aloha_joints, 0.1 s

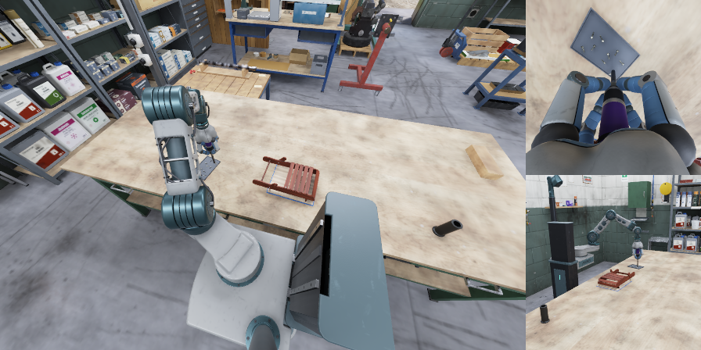R joints 23 44 34 94 -2 51 43, 389 -458 117, 3 -1 -100, -32 -95 0, 21, tips 0 -20 156, 20 0 156, 0 20 156, -20 0 155. Torso joints 576. Base. Head -75 54. Camera -41 92 779, 15 -57 -81, -97 -26 0
[0.405, 0.763, 0.592, 1.636, -0.036, 0.891, 0.757, 0.13, 0.000, -0.020, 0.156, 0.020, 0.000, 0.156, 0.000, 0.020, 0.156, -0.020, 0.000, 0.155, 0.576, 0.000, 0.000, 0.000, -1.310, 0.942]

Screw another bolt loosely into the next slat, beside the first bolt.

[0.405, 0.765, 0.583, 1.641, -0.031, 0.901, 0.752, 0.04, 0.001, 0.003, 0.143, -0.019, -0.006, 0.127, 0.005, -0.015, 0.132, 0.016, -0.006, 0.128, 0.576, 0.000, 0.000, 0.000, -1.309, 0.942]
